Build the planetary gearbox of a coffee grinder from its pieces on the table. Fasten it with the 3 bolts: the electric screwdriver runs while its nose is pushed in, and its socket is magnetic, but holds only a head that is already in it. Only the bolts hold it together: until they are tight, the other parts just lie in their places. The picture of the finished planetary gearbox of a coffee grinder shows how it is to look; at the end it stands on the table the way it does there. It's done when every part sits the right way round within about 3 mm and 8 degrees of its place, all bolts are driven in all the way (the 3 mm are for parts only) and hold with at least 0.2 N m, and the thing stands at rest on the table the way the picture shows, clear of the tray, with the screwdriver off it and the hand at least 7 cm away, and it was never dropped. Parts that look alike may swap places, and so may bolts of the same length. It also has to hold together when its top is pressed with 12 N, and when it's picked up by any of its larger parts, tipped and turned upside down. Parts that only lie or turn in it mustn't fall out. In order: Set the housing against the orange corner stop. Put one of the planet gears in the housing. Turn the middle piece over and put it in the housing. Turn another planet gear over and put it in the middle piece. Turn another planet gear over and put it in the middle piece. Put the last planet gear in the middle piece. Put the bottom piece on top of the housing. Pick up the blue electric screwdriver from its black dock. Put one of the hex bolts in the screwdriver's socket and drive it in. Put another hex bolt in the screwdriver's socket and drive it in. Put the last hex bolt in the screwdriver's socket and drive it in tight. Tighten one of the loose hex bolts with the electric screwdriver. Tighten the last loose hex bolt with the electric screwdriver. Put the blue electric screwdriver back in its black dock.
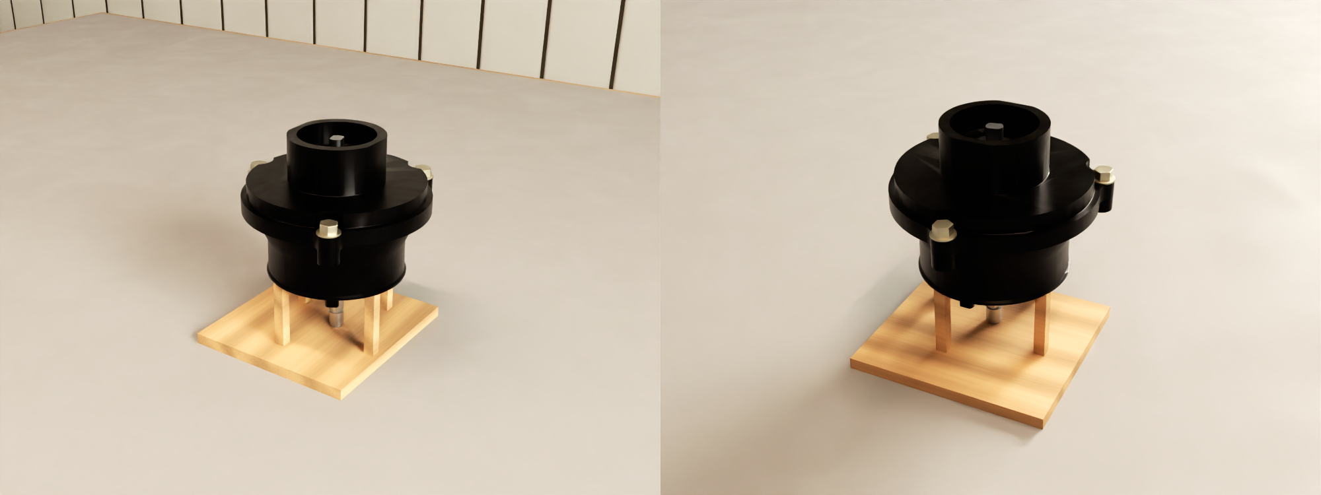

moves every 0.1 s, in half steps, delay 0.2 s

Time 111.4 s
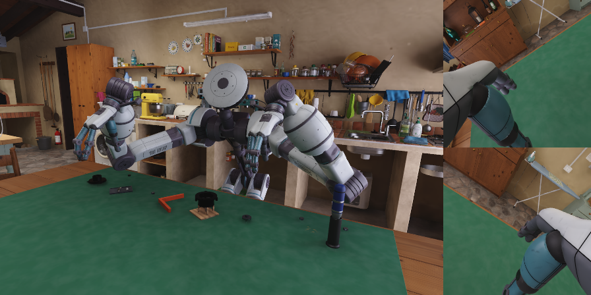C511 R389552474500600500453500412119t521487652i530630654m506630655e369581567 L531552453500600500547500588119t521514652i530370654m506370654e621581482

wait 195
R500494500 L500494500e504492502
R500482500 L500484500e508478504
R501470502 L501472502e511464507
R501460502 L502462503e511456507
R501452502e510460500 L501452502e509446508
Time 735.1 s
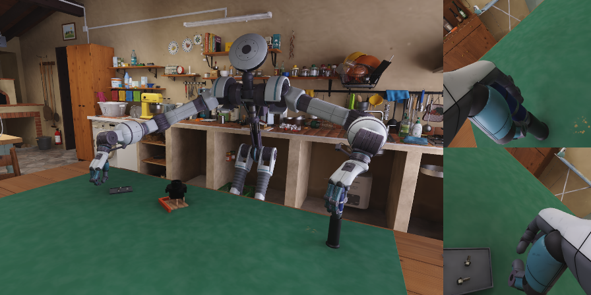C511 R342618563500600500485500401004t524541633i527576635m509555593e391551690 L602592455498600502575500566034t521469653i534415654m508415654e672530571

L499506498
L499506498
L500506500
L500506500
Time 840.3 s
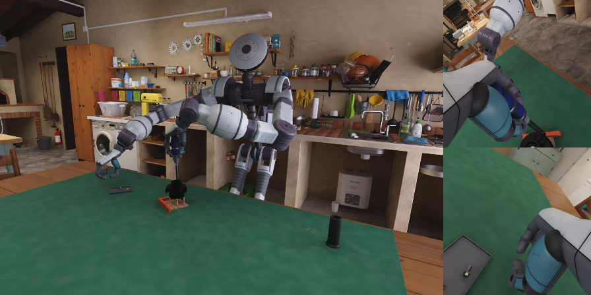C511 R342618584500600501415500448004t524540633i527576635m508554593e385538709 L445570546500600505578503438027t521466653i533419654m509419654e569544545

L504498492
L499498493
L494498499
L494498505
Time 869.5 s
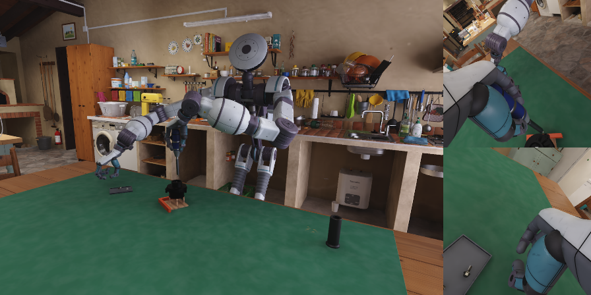C511 R343618584500600501415500448004t524540633i527576635m508554593e384538709 L446562546499600505580504441027t521466653i534420654m509419654e570542543

hold
hold
hold
hold
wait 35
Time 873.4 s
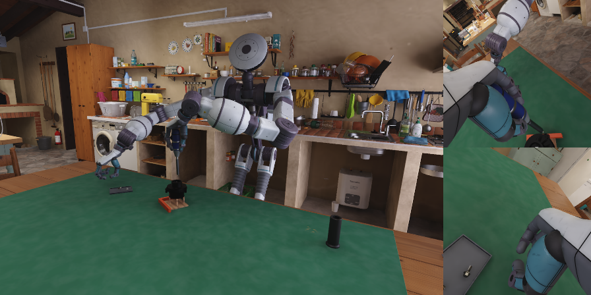C511 R343618584500600501415500448004t524540633i527576635m508554593e384538709 L446562546499600505580504441027t521466653i534420654m509419654e570542543

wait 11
Lt501472491
hold
hold
Lt502472491
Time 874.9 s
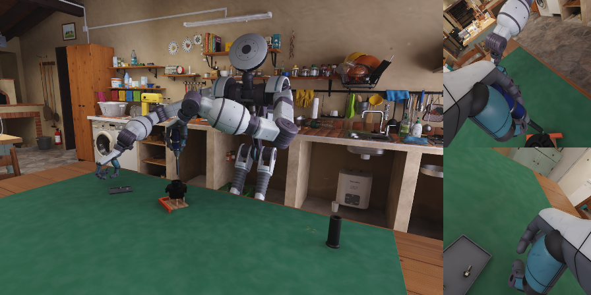C511 R343618584500600501415500448004t524540633i527576635m508554593e384538709 L446562546499600505580504441027t521466653i534420654m509419654e570542543

hold
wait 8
Lt503472491
hold
hold
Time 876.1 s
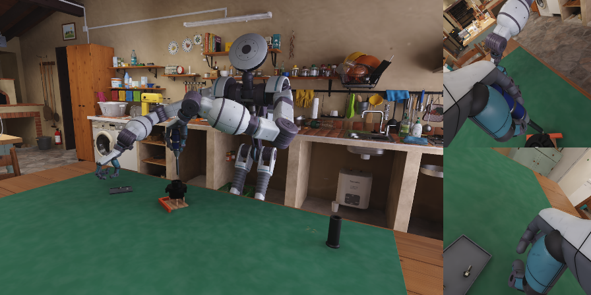C511 R343618584500600501415500448004t524540633i527576635m508554593e384538709 L446562546499600505580504441027t521466653i534420654m509419654e570542543

hold
hold
hold
hold
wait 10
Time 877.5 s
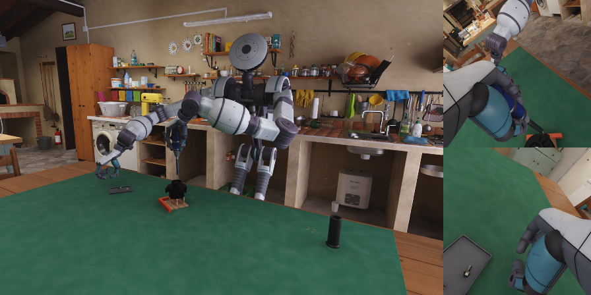C511 R343618584500600501415500448004t524540633i527576635m508554593e384538709 L446562546499600505580504441027t521466653i534420654m509419654e570542543

hold
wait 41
Lt503472491
hold
hold
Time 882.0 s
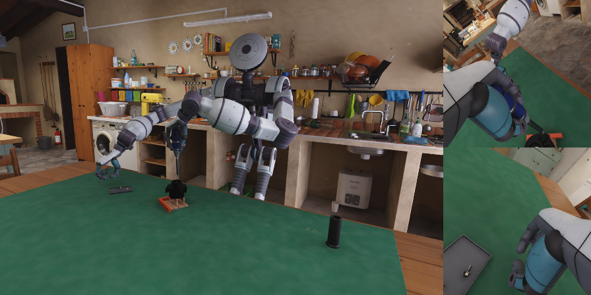C511 R343618584500600501415500448004t524540633i527576635m508554593e384538709 L446562546499600505580504441027t521466653i534420654m509419654e570542543

hold
hold
hold
hold
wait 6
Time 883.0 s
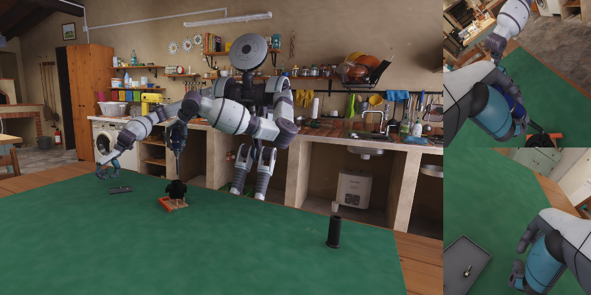C511 R343618584500600501415500448004t524540633i527576635m508554593e384538709 L446562546499600505580504441027t521466653i534420654m509419654e570542543

hold
hold
hold
hold
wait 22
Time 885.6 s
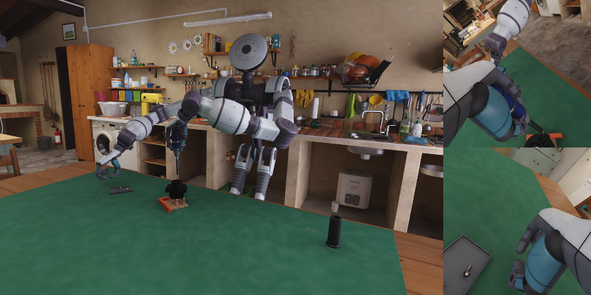C511 R343618584500600501415500448004t524540633i527576635m508554593e384538709 L446562546499600505580504441027t521466653i534420654m509419654e570542543

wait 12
Li498512497
hold
hold
Li497513496
hold
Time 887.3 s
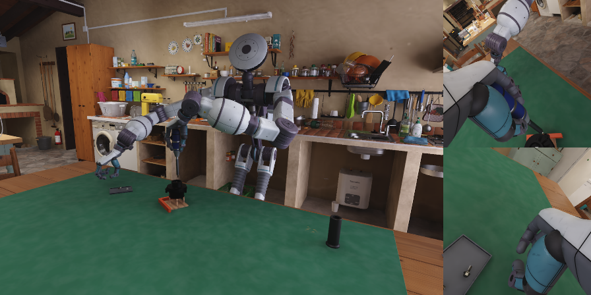C511 R343618584500600501415500448004t524540633i527576635m508554593e384538709 L446562546499600505580504441027t522466653i534420655m509419654e570542543

hold
hold
hold
hold
hold
hold
hold
hold
hold
Lt502472491
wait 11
Lt501472491
hold
hold
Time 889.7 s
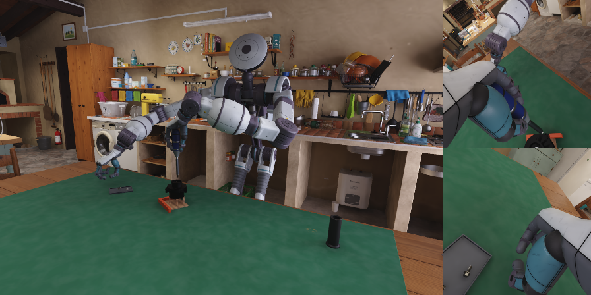C511 R343618584500600501415500448004t524540633i527576635m508554593e384538709 L446562546499600505580504441027t522466653i533420655m509419654e570542543

hold
hold
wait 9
Lt502472491
hold
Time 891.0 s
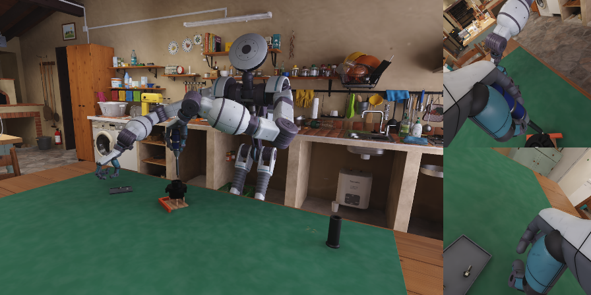C511 R343618584500600501415500448004t524540633i527576635m508554593e384538709 L446562546499600505580504441027t521466653i533420655m509419654e570542543

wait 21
Lt503472491
hold
hold
Li498513496
hold
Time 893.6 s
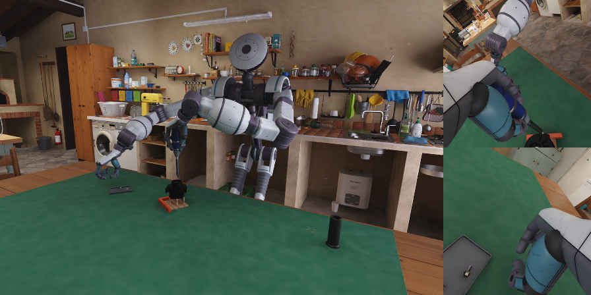C511 R343618584500600501415500448004t524540633i527576635m508554593e384538709 L446562546499600505580504441027t521466653i533420655m509419654e570542543

hold
hold
hold
hold
hold
Lt502472491
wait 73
Lt501472491
hold
hold
Lt502472491
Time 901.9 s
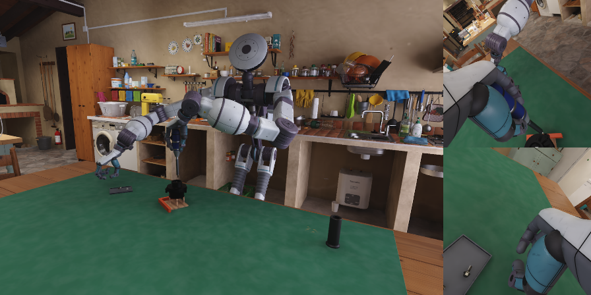C511 R343618584500600501415500448004t524540633i527576635m508554593e384538709 L446562546499600505580504441027t521466653i534420655m509419654e570542543

hold
hold
hold
hold
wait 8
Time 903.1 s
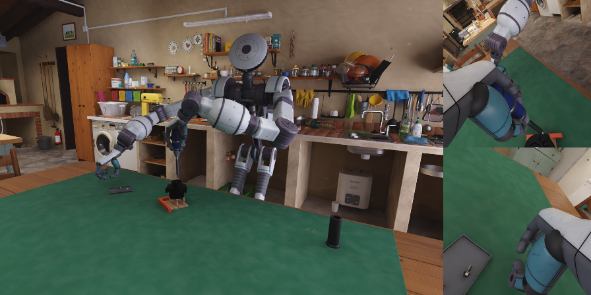C511 R343618584500600501415500448004t524540633i527576635m508554593e384538709 L446562546499600505580504441027t521466653i534420655m509418654e570542543

Lt503472491
hold
hold
hold
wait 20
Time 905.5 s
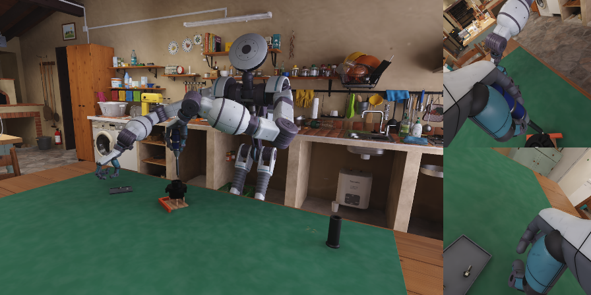C511 R343618584500600501415500448004t524540633i527576635m508554593e384538709 L446562546499600505580504441027t521466653i534420655m509419654e570542543

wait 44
L501498502
L502500503
L504504505
L503506510497500500500
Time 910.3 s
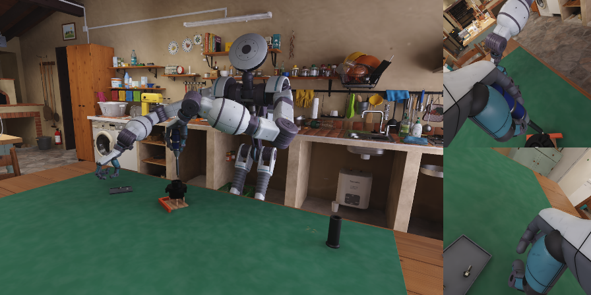C511 R343618584500600501415500448004t524540633i527576635m508554593e384538709 L446562546499600505580504441027t521466653i534420655m509419654e570542543

L504506512
L507506509498500501500
L508504507
L505502506498500501500
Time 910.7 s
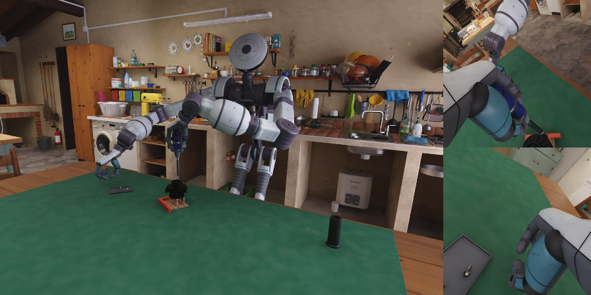C511 R343618584500600501415500448004t524540633i527576635m508554593e384538709 L446564547499600504580503441027t521466653i534420655m509419654e571543543

hold
hold
hold
hold
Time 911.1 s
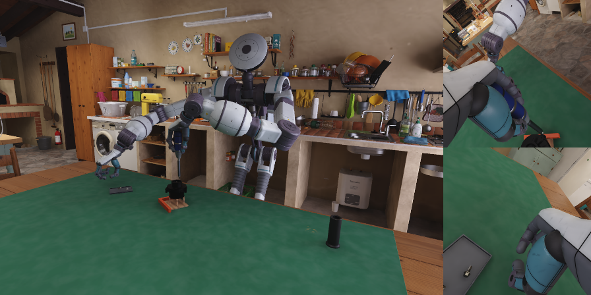C511 R343618584500600501415500448004t524540633i527576635m508554593e384538709 L447565548498600503580503441027t521466653i534420655m509419654e573544544

hold
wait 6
Lt503472491
hold
hold
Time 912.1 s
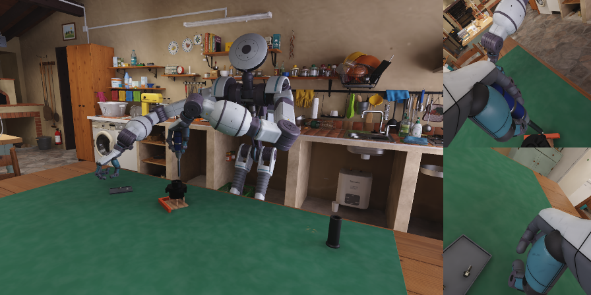C511 R343618584500600501415500448004t524540633i527576635m508554593e384538709 L447565548498600503580503441027t521466653i534420655m509419654e573544544

hold
hold
hold
hold
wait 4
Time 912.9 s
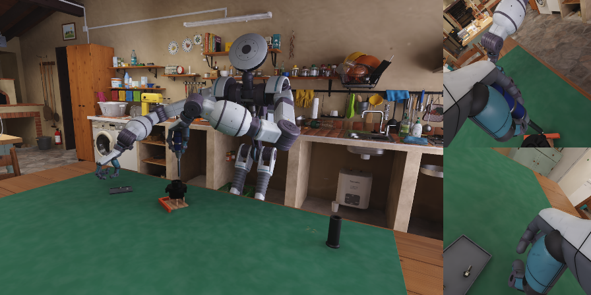C511 R343618584500600501415500448004t524540633i527576635m508554593e384538709 L447565548498600503580503441027t522466653i534420655m509419654e573544544

hold
Lm499513495
Lt502472491
hold
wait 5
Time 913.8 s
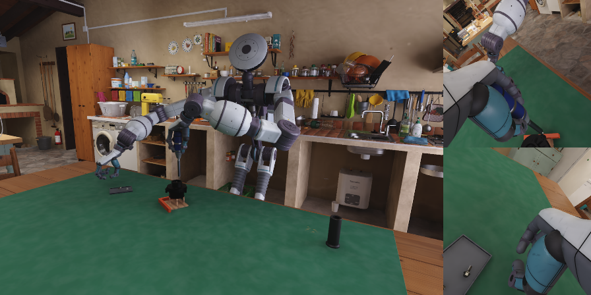C511 R343618584500600501415500448004t524540633i527576635m508554593e384538709 L447565548498600503580503441027t521466653i533420655m508419654e573544544

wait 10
Lt501472491
hold
hold
hold
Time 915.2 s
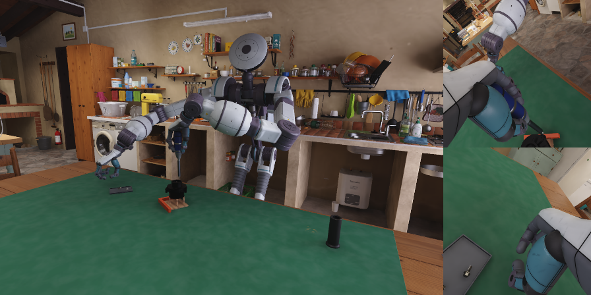C511 R343618584500600501415500448004t524540633i527576635m508554593e384538709 L447565548498600503580503441027t521466653i533420655m508419654e573544544

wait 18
L502502499t502473491
L502506496
L501510494e504498499
L499508496
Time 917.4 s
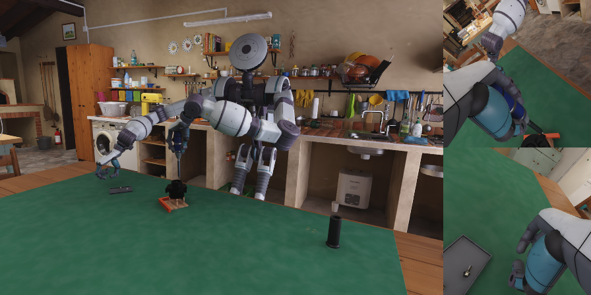C511 R342618584500600501415500448004t524540633i527576635m508554593e384538709 L448565548498600503580503441027t521466653i533420655m508419654e573544544

L499506496
L500506497
L500506497
L500506497
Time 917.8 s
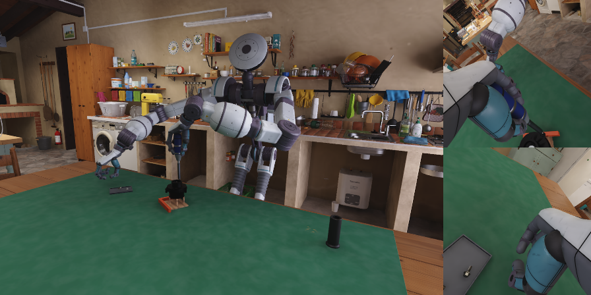C511 R343618584500600501415500448004t524540633i527576635m508554593e385538709 L447567547498600503580503441026t521466653i533420655m508419654e573544544

L499506498
L499504498
L500502500
hold
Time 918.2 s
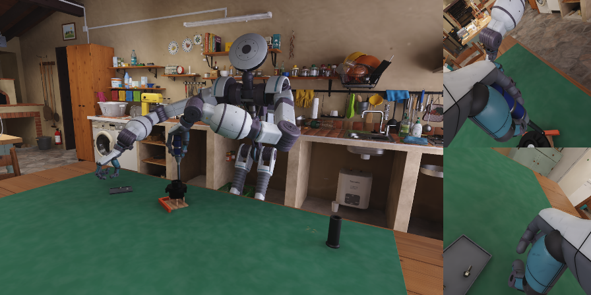C511 R343618584500600501415500448004t524540633i527576635m508554593e385538709 L447569547498600503580503441026t521466653i533420655m508419654e573545544

L501500502
hold
L500500500
L500500500
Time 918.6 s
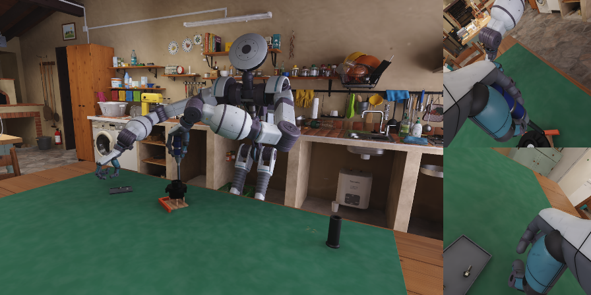C511 R343618584500600501415500448004t524540633i527576635m508554593e384538709 L447570547498600503580503441026t521466653i533420655m508419654e573545544

L500500500
L500500500
hold
hold
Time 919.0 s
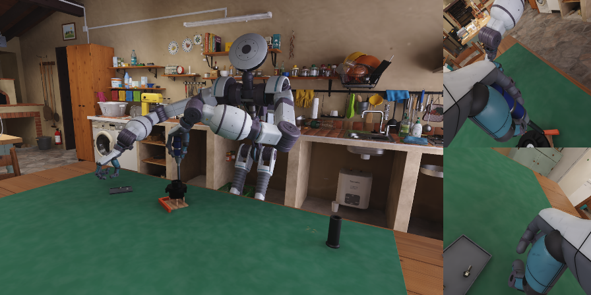C511 R342618584500600501415500448004t524540633i527576635m508554593e384538709 L447571547498600503580503441026t521466653i533420655m508418654e573546544

L500498500
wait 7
Li498514496
hold
hold
hold
Lt503473491
hold
